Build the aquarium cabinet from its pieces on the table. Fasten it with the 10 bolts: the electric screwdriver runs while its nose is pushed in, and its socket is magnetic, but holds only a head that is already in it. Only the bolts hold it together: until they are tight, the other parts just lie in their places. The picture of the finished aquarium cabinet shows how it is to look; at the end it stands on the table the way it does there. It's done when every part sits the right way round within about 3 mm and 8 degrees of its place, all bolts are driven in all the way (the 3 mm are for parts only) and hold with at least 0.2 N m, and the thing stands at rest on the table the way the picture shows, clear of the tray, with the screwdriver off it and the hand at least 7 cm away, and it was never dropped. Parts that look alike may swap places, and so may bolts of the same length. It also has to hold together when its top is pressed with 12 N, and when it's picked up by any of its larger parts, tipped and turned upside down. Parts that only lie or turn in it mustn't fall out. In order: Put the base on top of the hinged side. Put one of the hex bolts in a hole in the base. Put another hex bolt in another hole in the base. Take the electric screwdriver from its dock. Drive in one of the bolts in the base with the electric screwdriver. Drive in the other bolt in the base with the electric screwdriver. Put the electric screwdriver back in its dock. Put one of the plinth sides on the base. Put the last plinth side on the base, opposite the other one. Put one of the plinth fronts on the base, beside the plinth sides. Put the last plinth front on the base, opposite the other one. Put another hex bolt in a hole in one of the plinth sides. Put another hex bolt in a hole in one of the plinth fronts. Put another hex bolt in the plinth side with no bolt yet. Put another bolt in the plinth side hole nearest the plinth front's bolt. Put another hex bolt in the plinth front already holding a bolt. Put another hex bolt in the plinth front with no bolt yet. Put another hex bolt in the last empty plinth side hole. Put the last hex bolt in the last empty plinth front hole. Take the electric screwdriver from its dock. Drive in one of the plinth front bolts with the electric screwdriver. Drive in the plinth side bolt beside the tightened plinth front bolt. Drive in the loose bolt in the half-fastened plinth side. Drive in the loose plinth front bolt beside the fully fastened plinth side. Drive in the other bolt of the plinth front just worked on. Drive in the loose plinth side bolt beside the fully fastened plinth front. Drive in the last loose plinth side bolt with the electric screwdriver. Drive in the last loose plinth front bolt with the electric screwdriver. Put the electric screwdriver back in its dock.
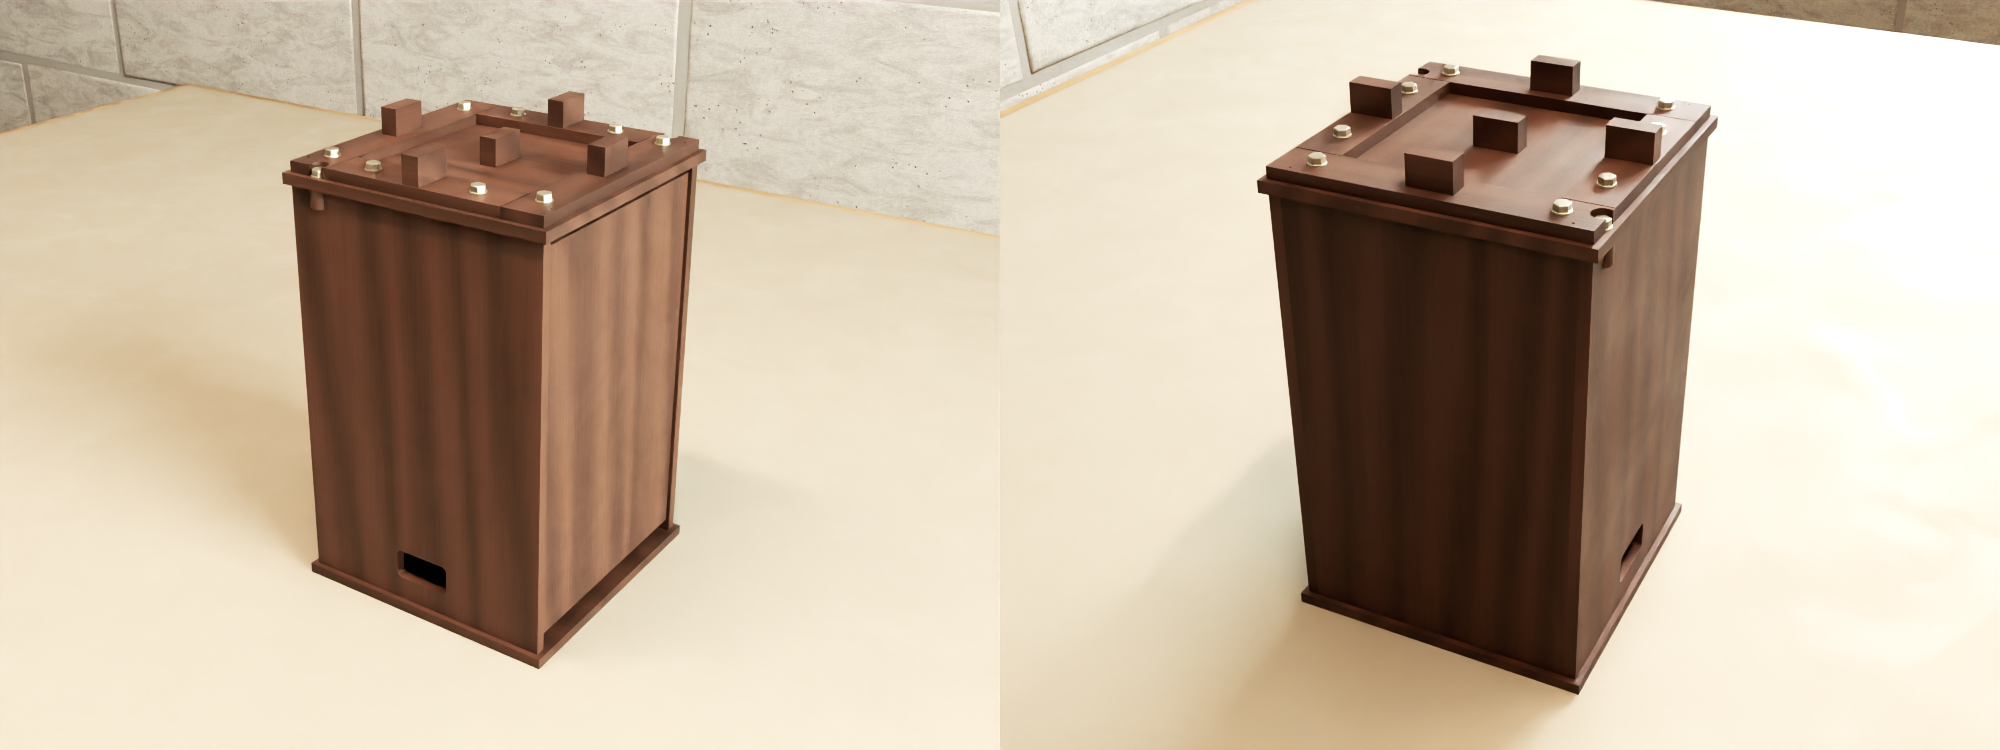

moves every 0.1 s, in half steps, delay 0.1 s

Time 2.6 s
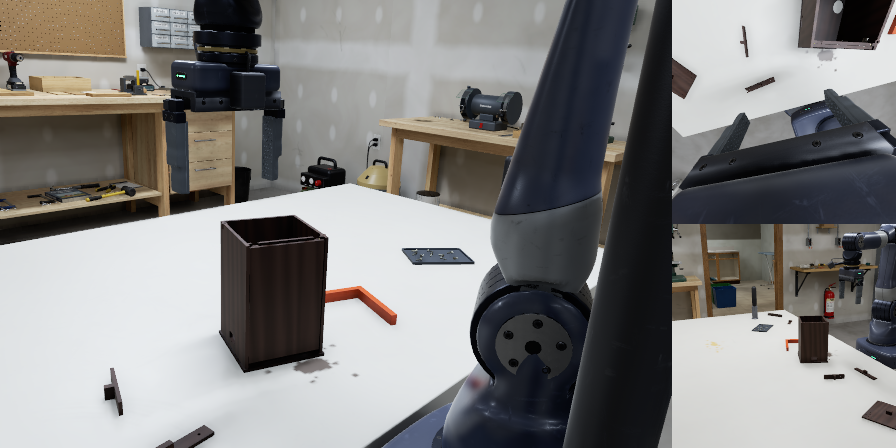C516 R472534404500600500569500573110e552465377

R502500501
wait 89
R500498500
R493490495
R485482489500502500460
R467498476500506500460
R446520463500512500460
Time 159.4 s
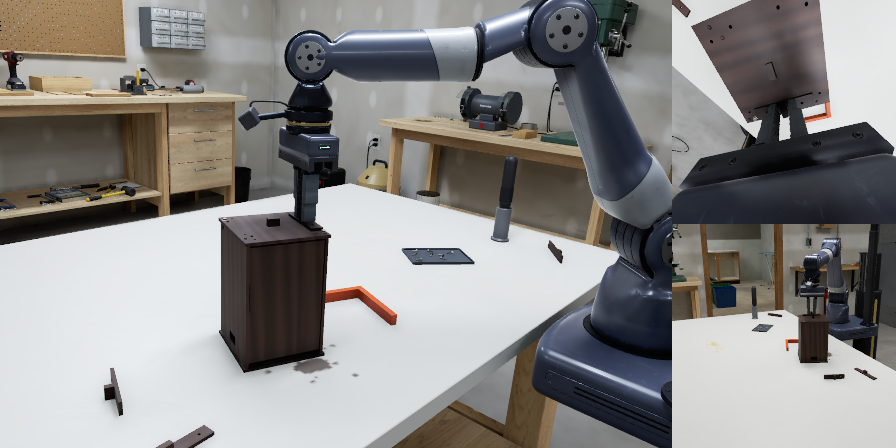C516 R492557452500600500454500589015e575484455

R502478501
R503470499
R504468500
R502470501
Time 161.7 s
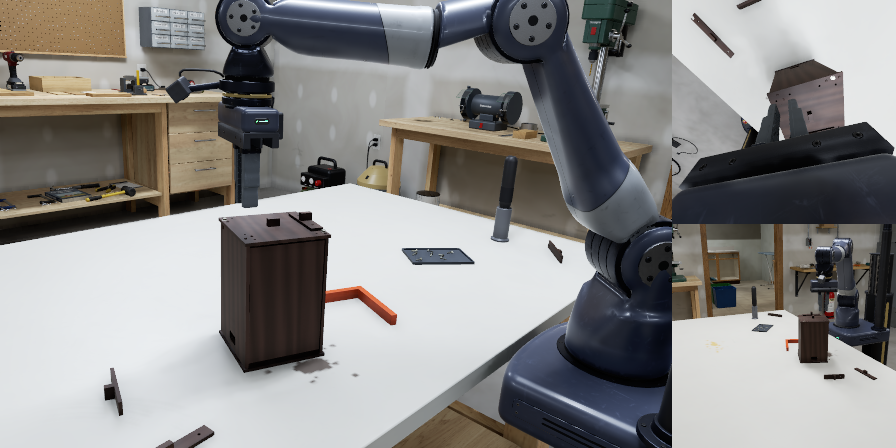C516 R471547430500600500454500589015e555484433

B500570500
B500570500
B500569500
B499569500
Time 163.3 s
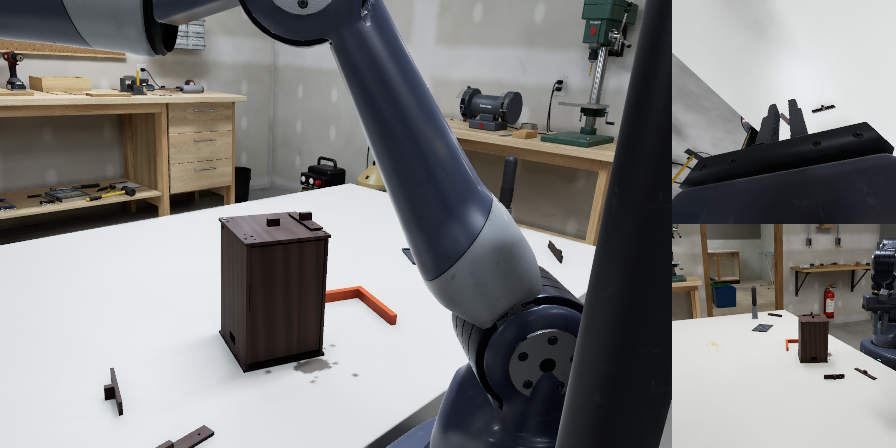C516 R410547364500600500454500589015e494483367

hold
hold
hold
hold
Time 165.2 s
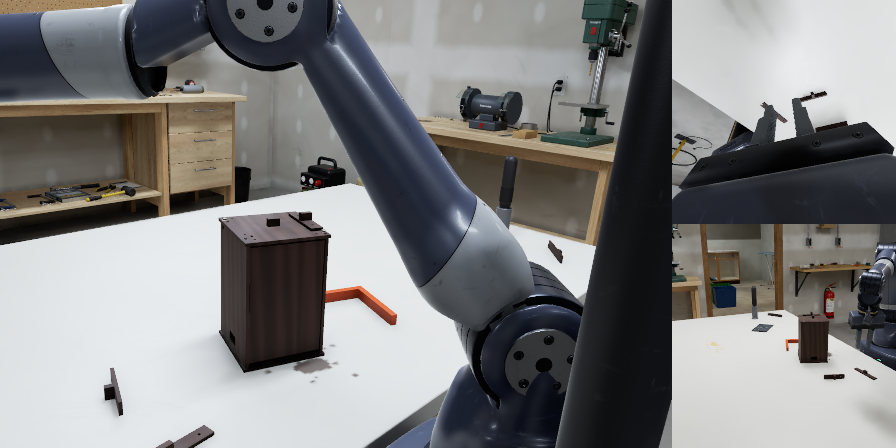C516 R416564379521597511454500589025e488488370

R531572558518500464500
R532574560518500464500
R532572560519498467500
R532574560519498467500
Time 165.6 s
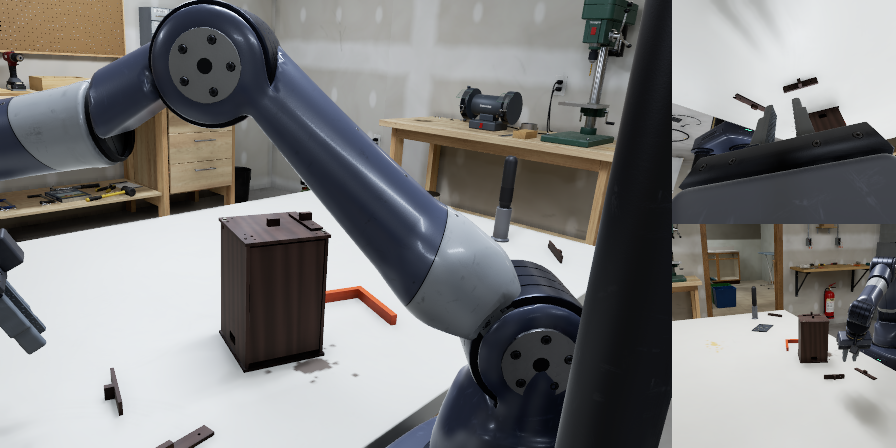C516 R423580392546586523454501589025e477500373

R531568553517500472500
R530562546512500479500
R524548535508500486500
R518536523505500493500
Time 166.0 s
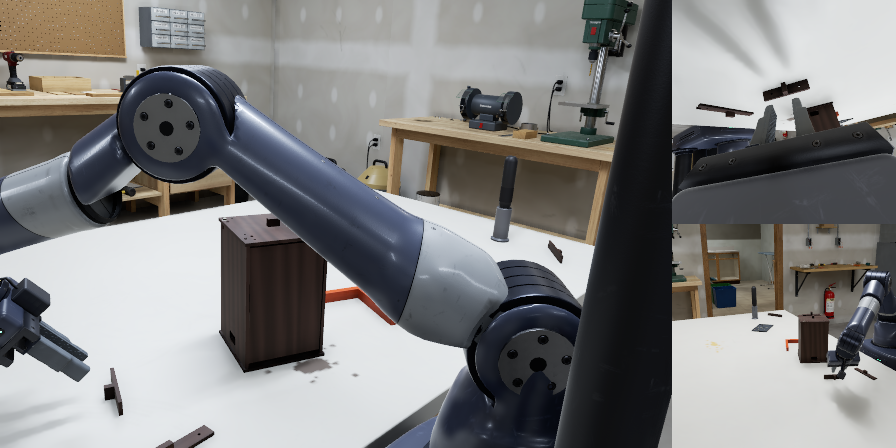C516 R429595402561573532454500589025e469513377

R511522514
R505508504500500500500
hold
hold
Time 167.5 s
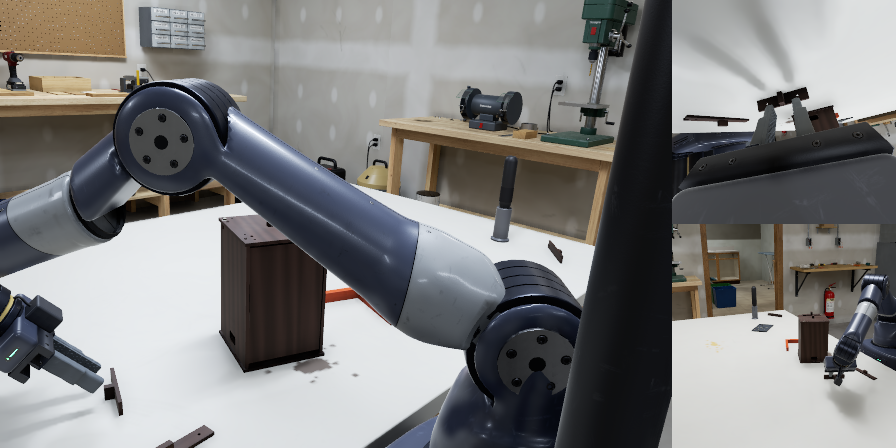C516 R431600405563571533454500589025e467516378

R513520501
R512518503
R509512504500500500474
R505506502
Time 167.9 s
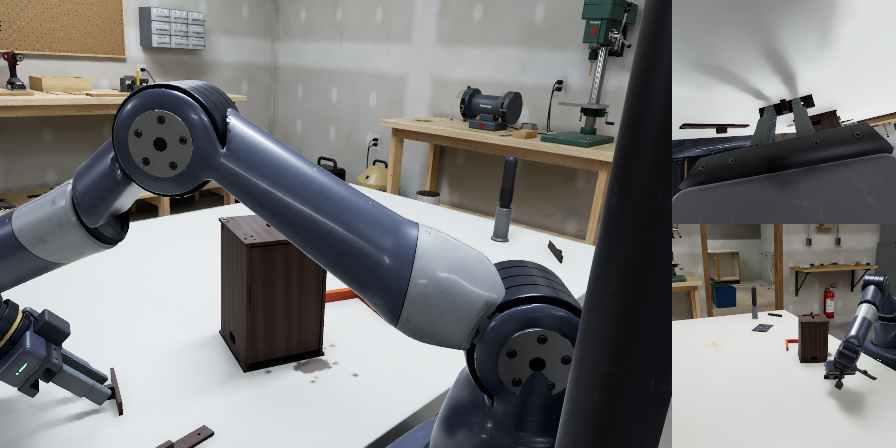C516 R433604405562571533453500588025e467517378

hold
hold
hold
hold
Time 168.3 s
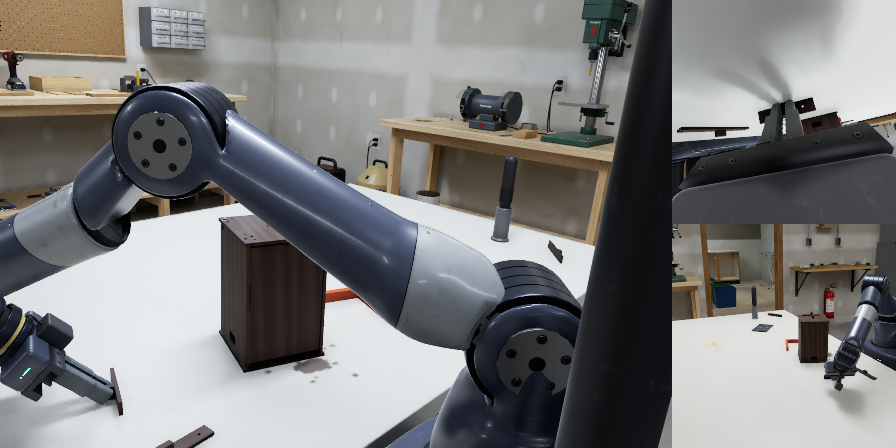C516 R433605405562571533453500588007e467517378

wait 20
R502494501
R505478502499500502500
R509460504498500505500
R517442512493500516500
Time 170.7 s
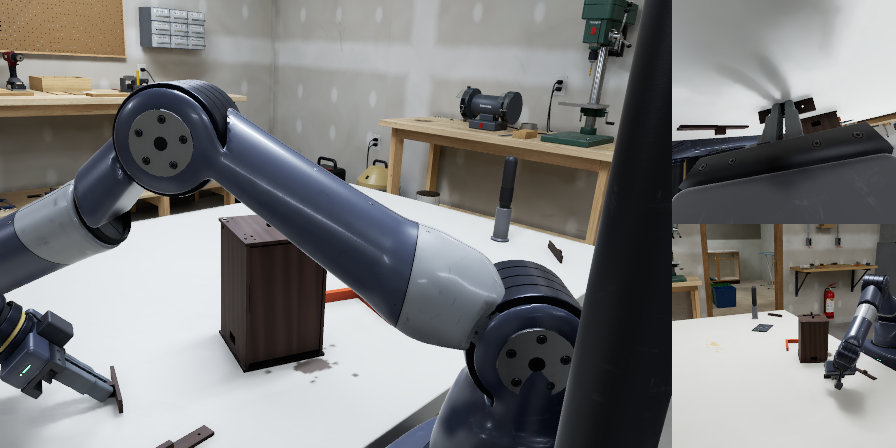C516 R433603405562571533453500588006e468515378

R524432519486502527500
R529420524480502535500
R528418526478500539500
R529420528479500543500
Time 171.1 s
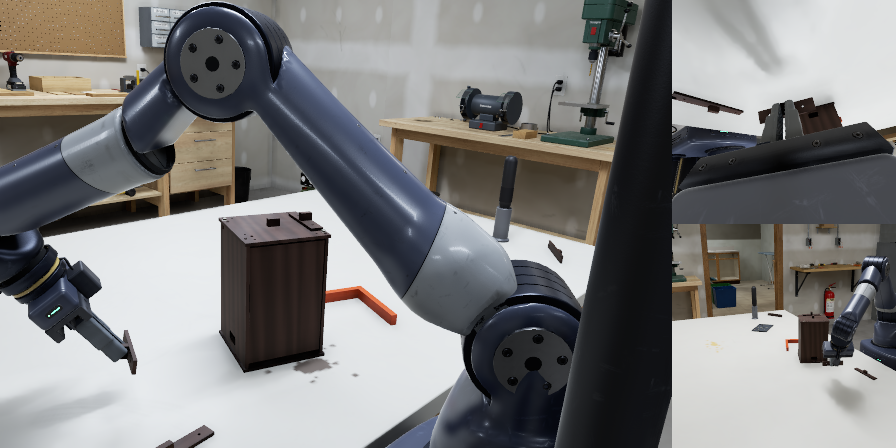C516 R438590409549583526453500588006e481497381

R528428530479500543500
R527428532476500544500
R527428532475500546500
R529430528475500546500
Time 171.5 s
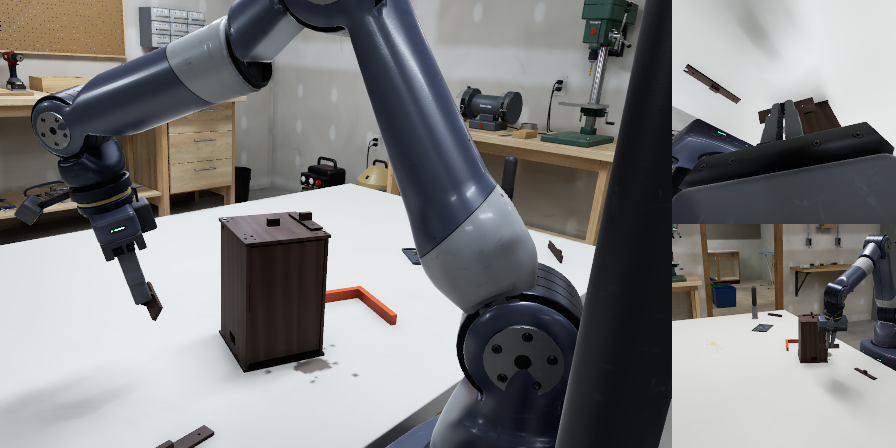C516 R443573415519598510453500588006e504478385

R531432529475502546500
R534434532475502546500
R538436537475500546500
R541438540477500547500
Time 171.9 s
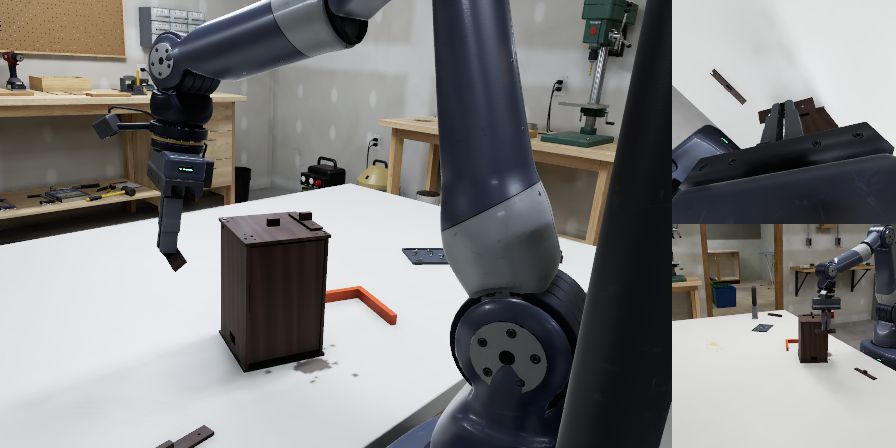C516 R450559422484598492454500589006e525470384

R544446544478500545500
R551460549477500542500
R553476552478500539500
R551496549484500532500
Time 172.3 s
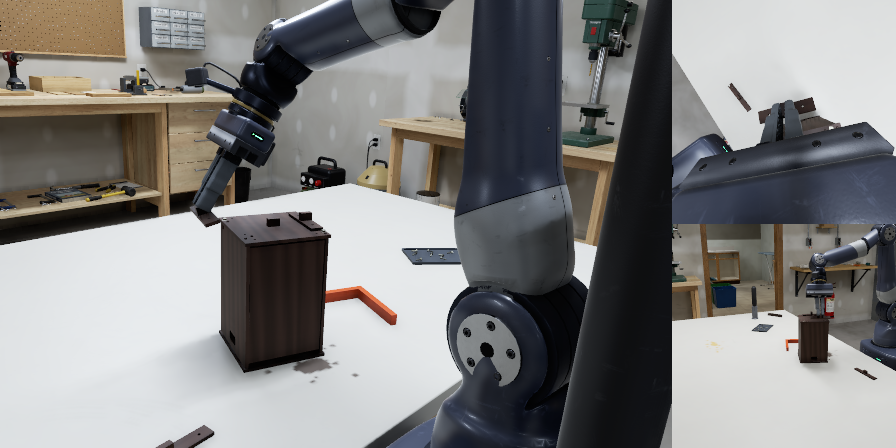C516 R459547431453585476454500589006e537467384

R541514540488500523500
R526524525492500514500
R513526515497500507500
R505516504
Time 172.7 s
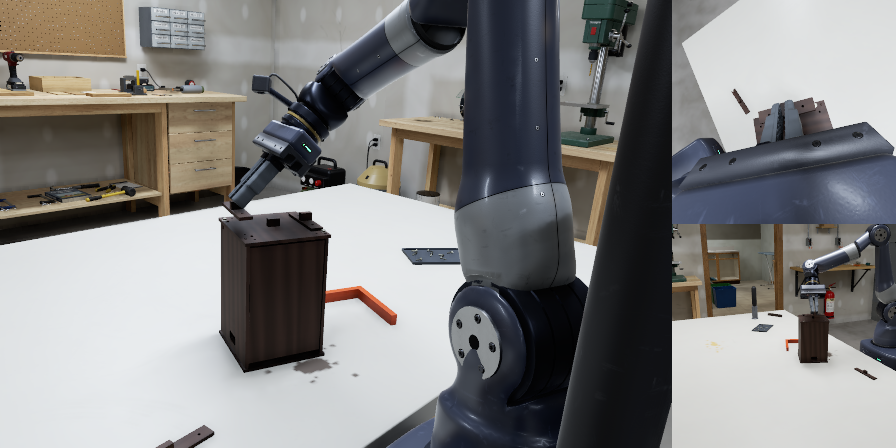C516 R468549440438571468454500589006e538469391

hold
hold
hold
hold
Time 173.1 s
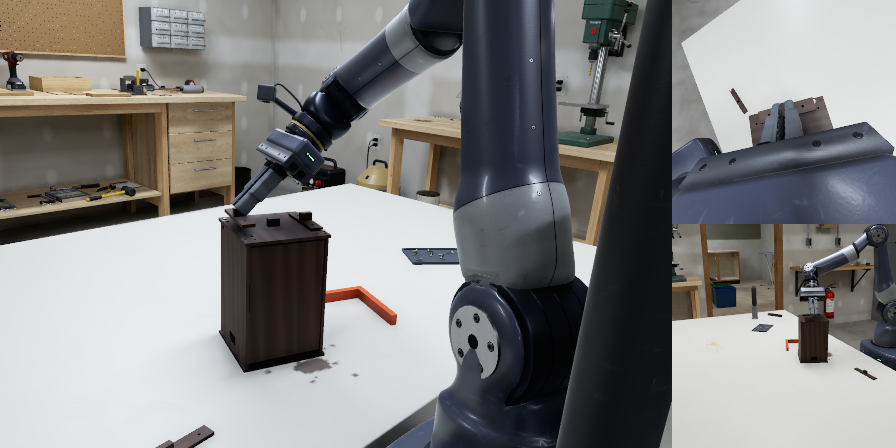C516 R469551441437571468454500589006e538469393

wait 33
R503502497
R502506495
R502508496500498500500
R502510496
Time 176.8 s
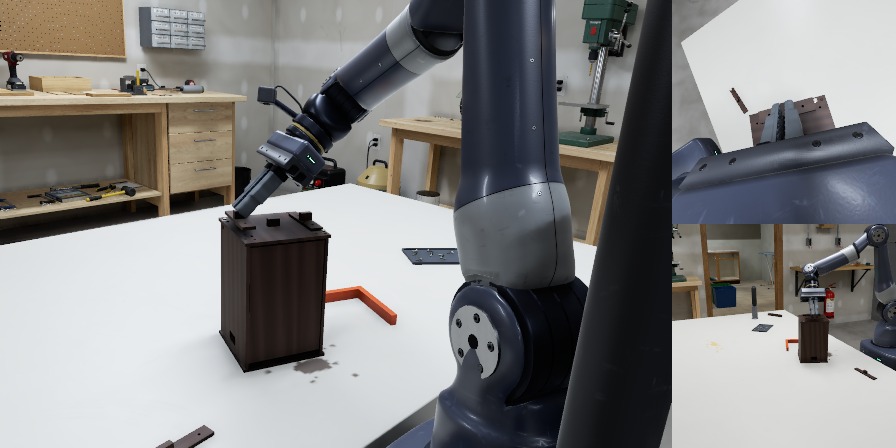C516 R469552440437571468454500589006e538469393

R501508498
R501504498
R501504498
hold
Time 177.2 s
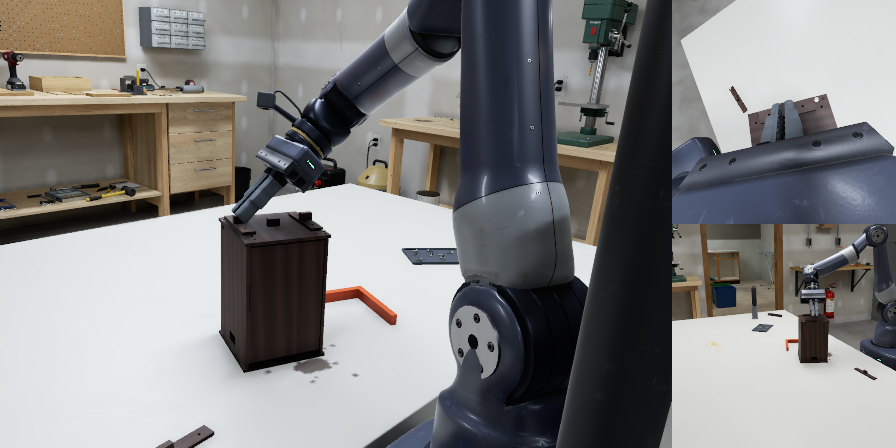C516 R469554440437571467453500588006e537469393

R500502500
R502504501
hold
R503502499
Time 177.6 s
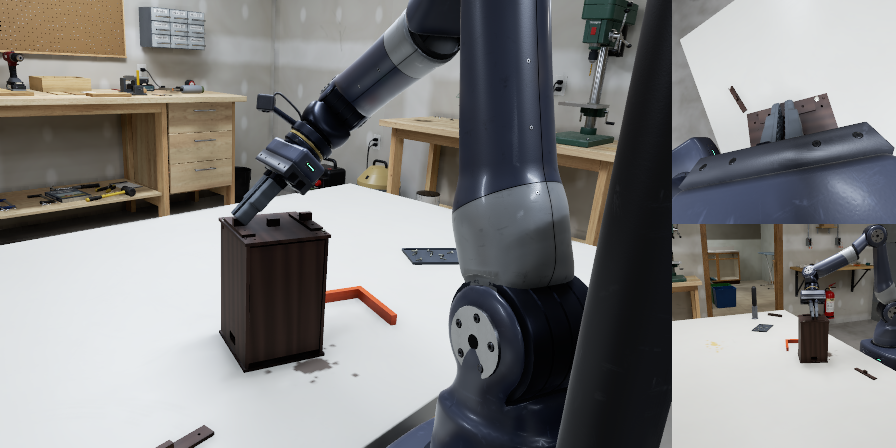C516 R469555440437571467453500588006e537470394

R502502501
R500500500
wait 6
R503500499500500500514
R503500499500500500509
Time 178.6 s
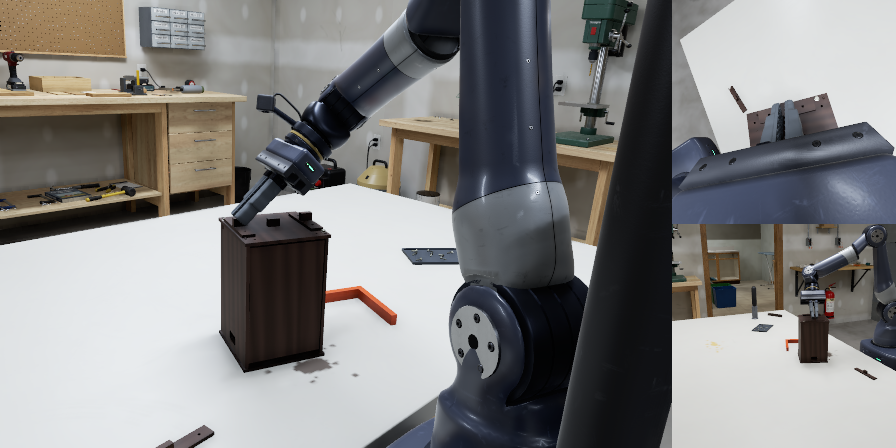C516 R469555440437571467453500588006e537470394

hold
R500498500
hold
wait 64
R500494500
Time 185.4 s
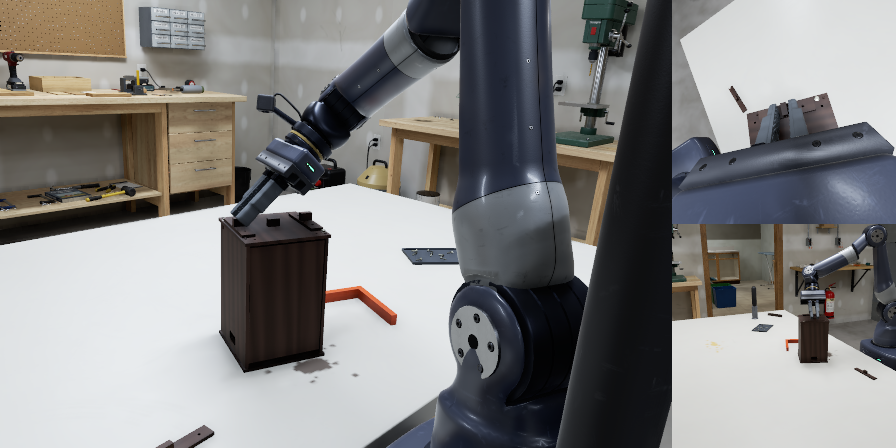C516 R469555440438571467453500588015e537470394

R500486500
R500476500
R500468500
R496466479502498496500
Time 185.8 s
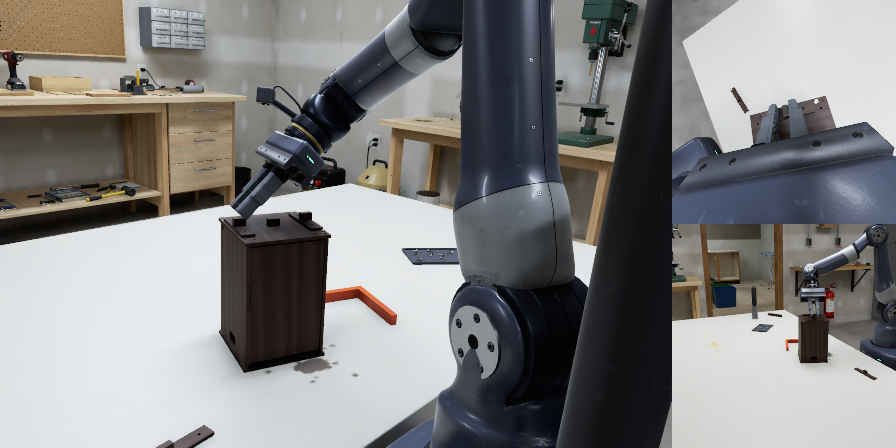C516 R469551440438571467453500588015e538469393

R490468443504496491506
R486482417508492486500
R487502407512488483500
R487526407514486478500
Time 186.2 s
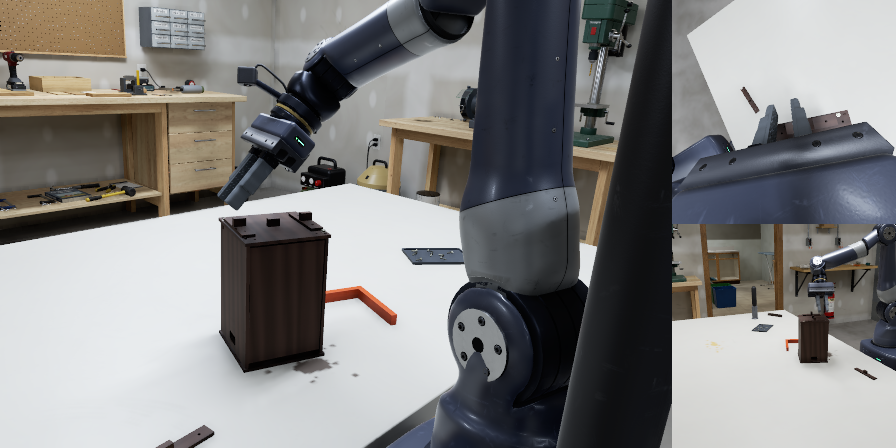C516 R466546427445577468450500586021e540467383

R486548413515484476500
R487564420518482475500
R491570426518482475500
R493574431520484474500
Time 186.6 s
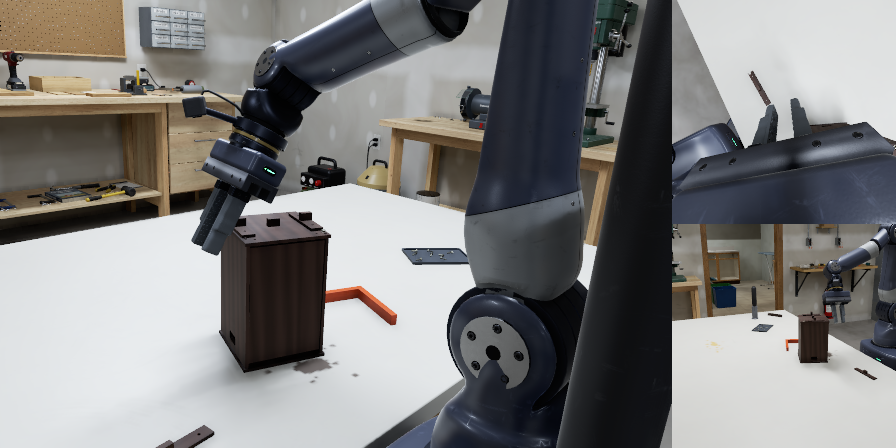C516 R463558408464589473439499579021e542466376

R494576440519484476500
R491578441521484477500
R489578441520484478500
R489580441520484480500
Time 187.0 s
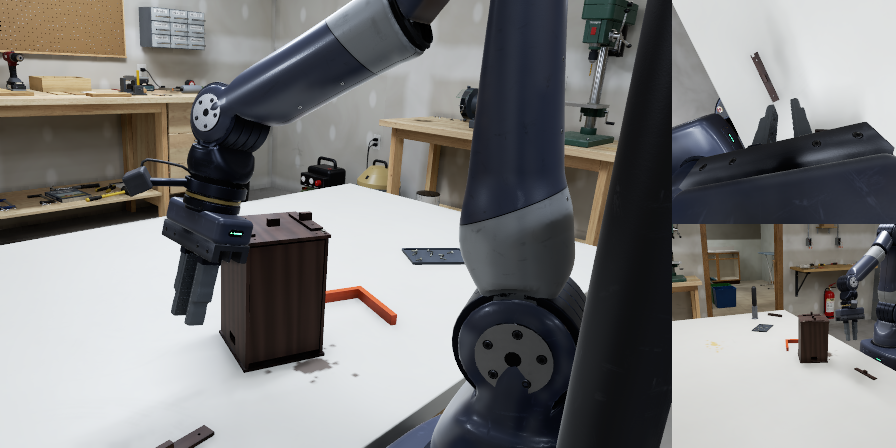C516 R461575395484597485430500571021e535467376

R492582444519486482500
R494576449517488486500
R496564459513490490500
R498550471508494492500
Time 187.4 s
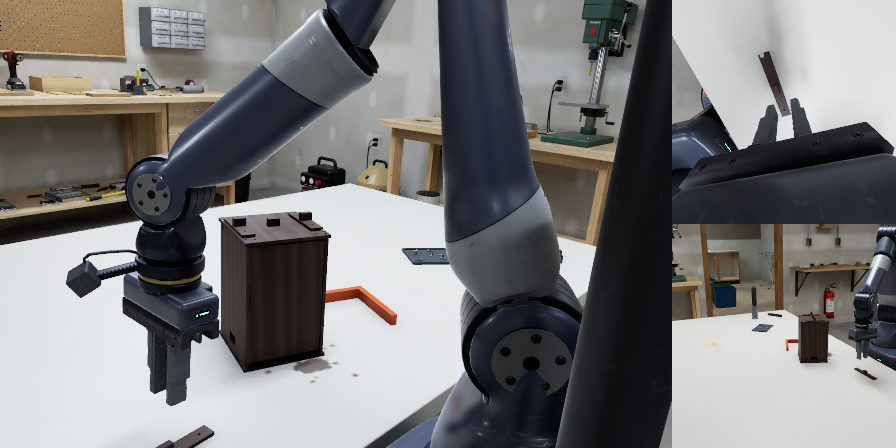C516 R459592383497600497423500564021e519470375

R499538482
R499524493
R501510498500500500500
hold
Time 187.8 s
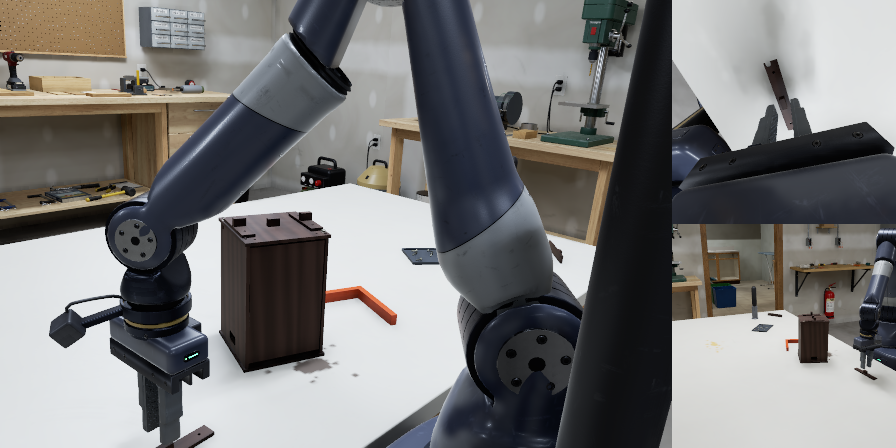C516 R459599380500600500422500563021e511474374

hold
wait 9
R504504502
R505512502
R506518501
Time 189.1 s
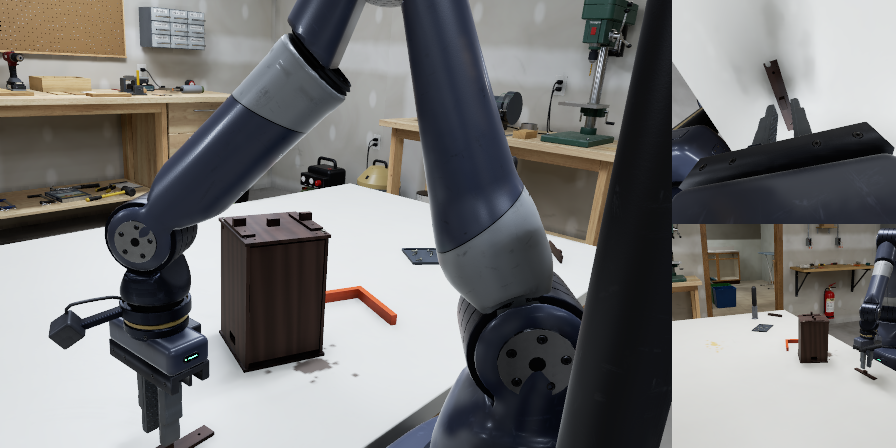C516 R459599380500600500422500562021e511474374

R504522500
R504520502
R502516501500500500478
R502510501
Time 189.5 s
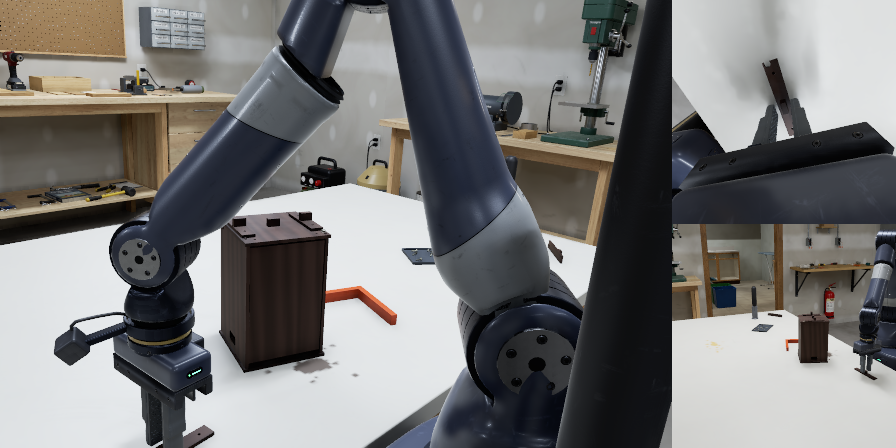C516 R459604380500600500422500562021e507475374

hold
hold
hold
hold
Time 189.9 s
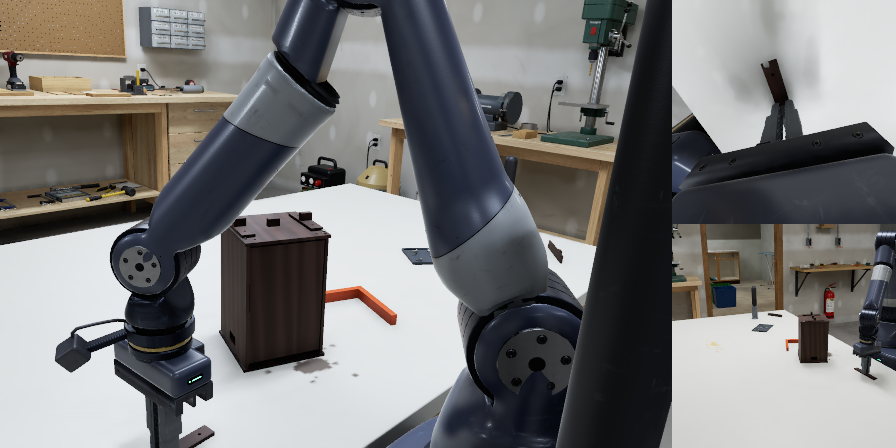C516 R459605380500600500422500562006e506476375

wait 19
R502490501
R503474503500502500500
R505458509500514500500
R508450517500530500500
R511446520500544500500
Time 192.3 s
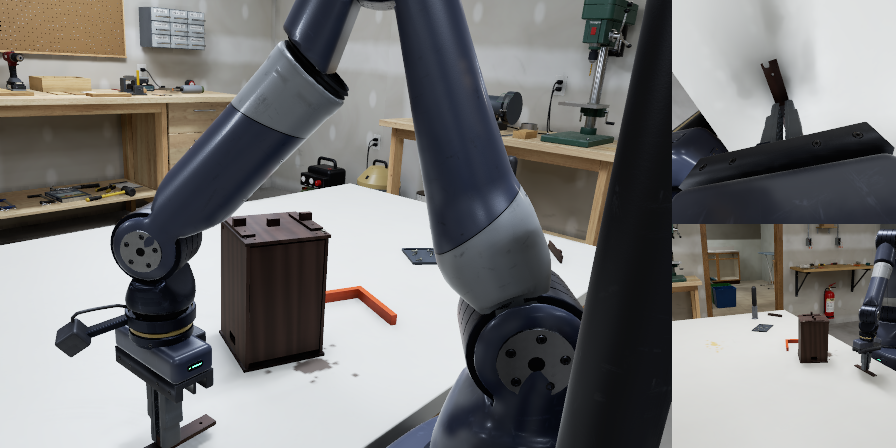C516 R460600381500600500425500566006e510474374

R513444521500552500500
R513446521500554500500
R512446523500556500500
R513448525500556500500
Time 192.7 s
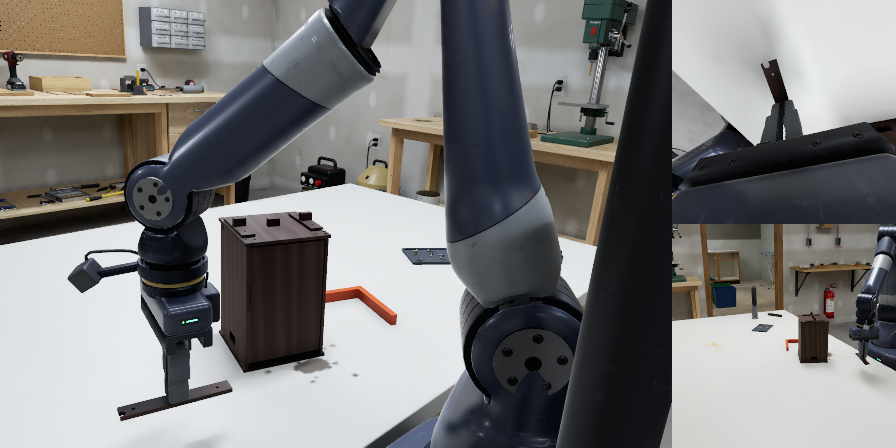C516 R462589385500600500453500588006e521470374

R512452523500556500500
R512454523500558500500
R511458520501556498500
R509460519501556498500
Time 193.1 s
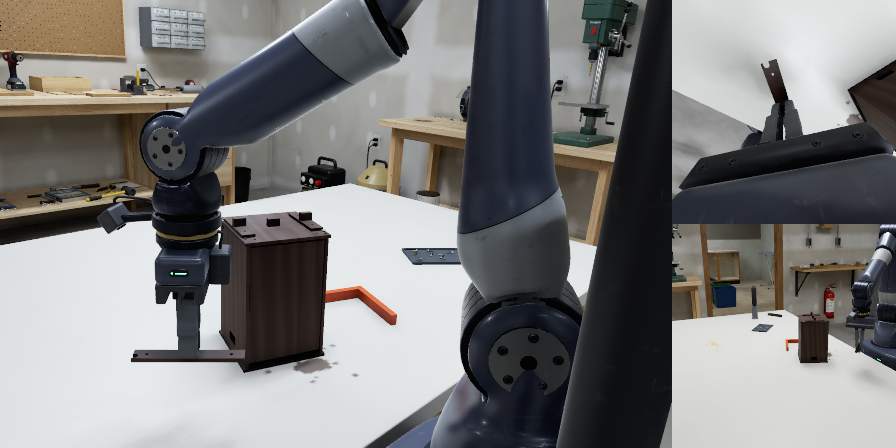C516 R464578390499600500495500600006e530468374

R510460517500556500500
R512460518500556500500
R512460518500556500500
R511460520500558500500
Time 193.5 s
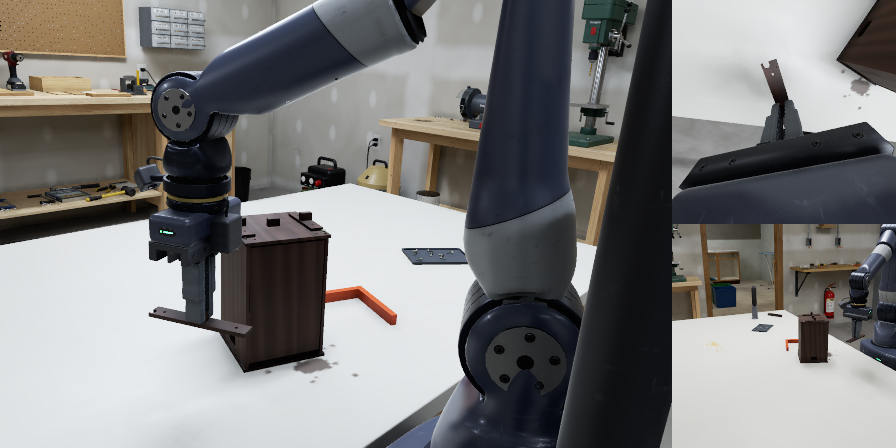C516 R466569394500600500536500593006e536466373

R511460520500558500500
R511462520500558500500
R511460520500558500500
R512460523500558500500
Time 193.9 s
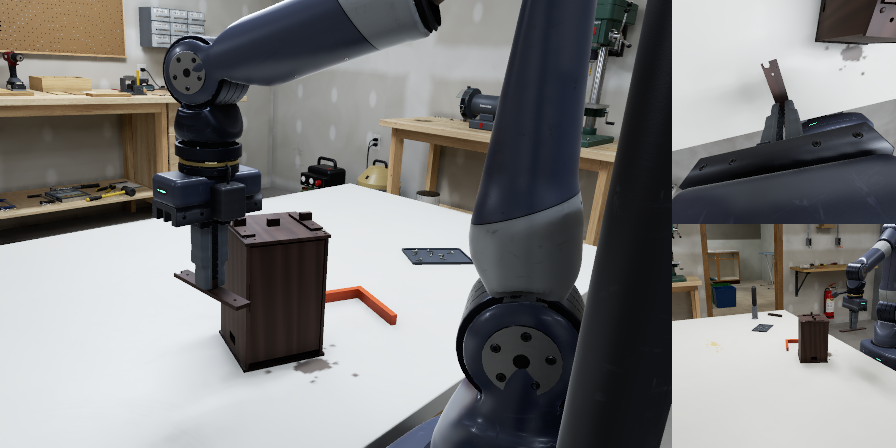C516 R469561398500600500572500569006e541466372

R514466524500556500500
R514468524500556500500
R515468526501556498500
R516468529501556498500
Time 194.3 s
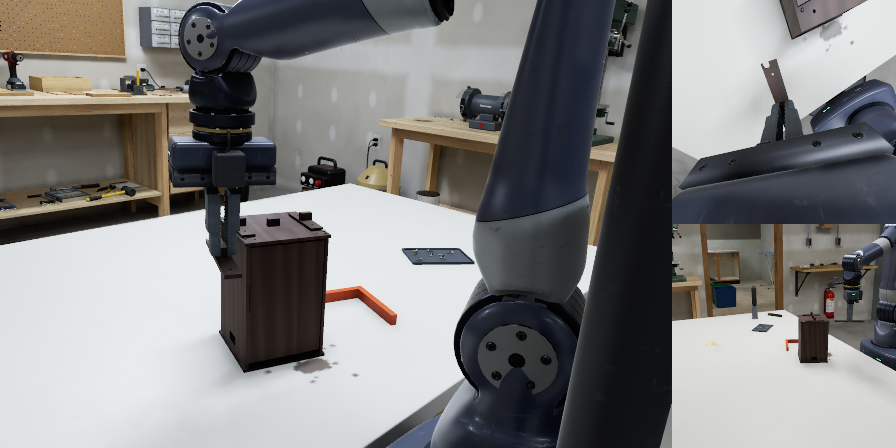C516 R471553403500600500595500532006e544466371

R517468531500558500500
R520472535500558500500
R522476540500556500500
R523482543502556501500
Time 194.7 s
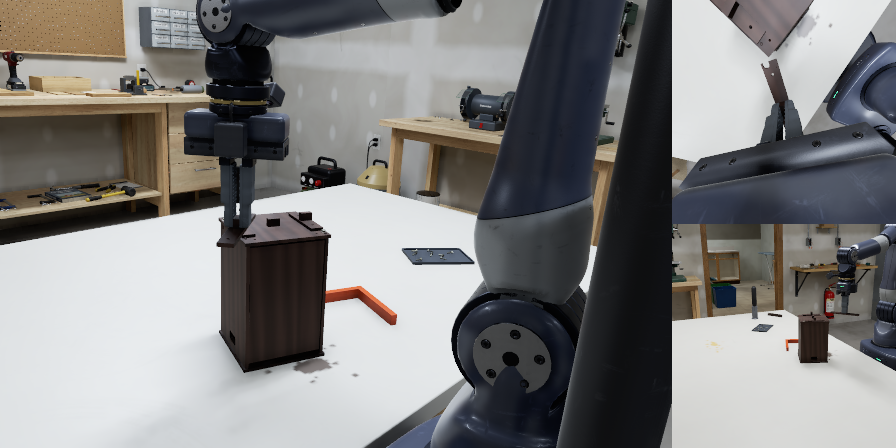C516 R475546409500600500599500490006e546465371

R524490545502556501500
R524500545501556498500
R525508548500556500500
R524512550500556500500
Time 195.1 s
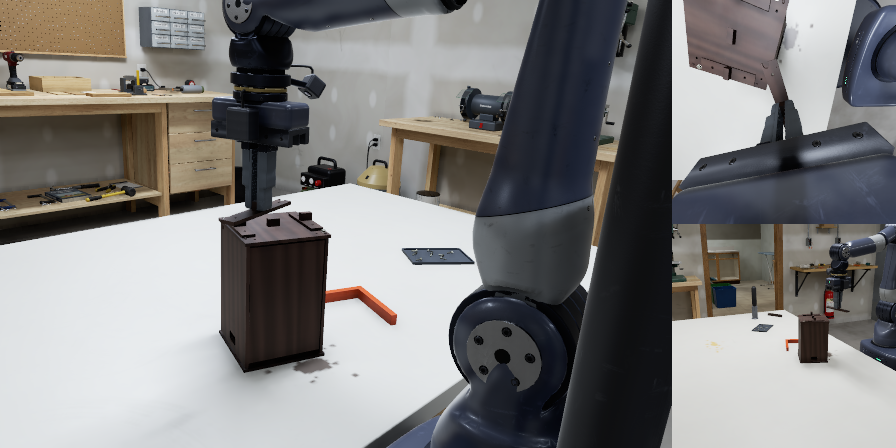C516 R480544419500600500586500449006e546466371

R527516552500556500500
R527520547501548498500
R523524541503540499500
R515526531502530501500
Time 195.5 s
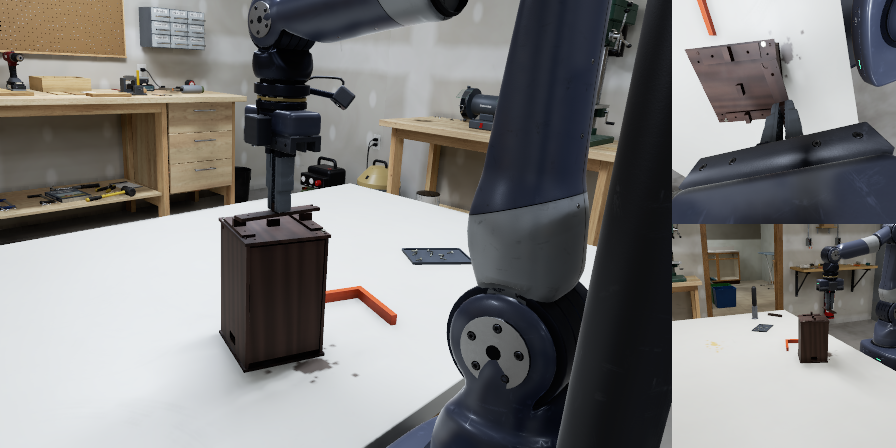C516 R485548430501600500559499420006e544466374

R510526517500518500500
R505520509500508500500
R503510503
R502502501
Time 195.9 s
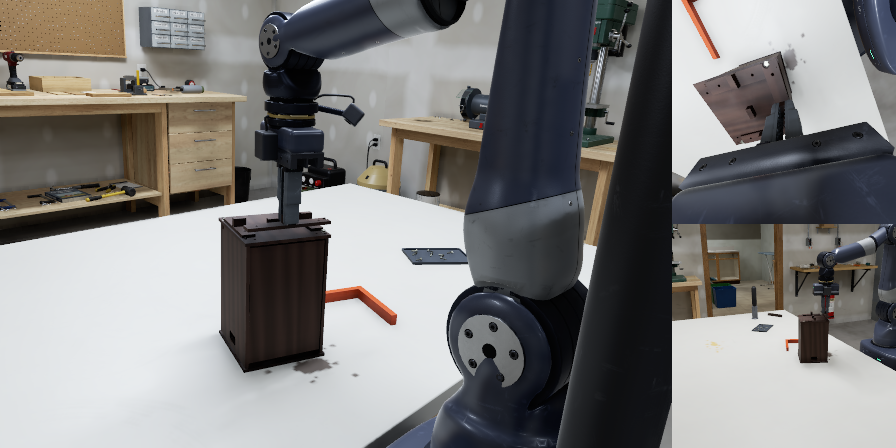C516 R487553434501600500546500411006e542466377

hold
hold
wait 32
R500504500
R498508499
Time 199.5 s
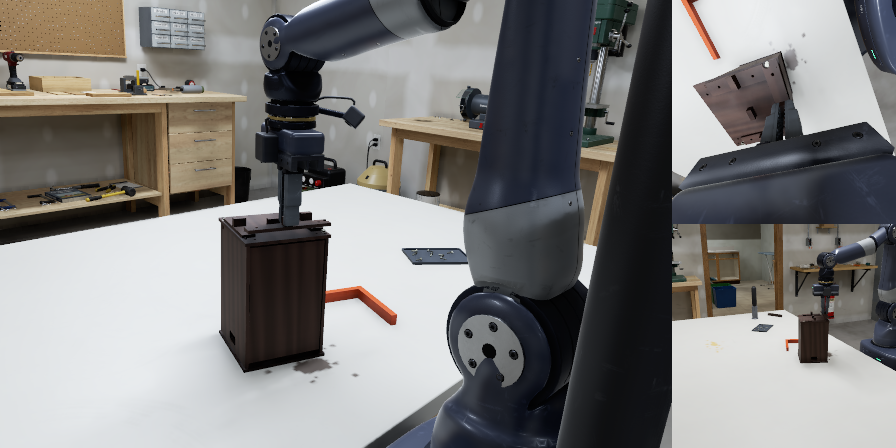C516 R487553434500600500546500411006e542466377

R498510499
R499508502
R499506502
hold
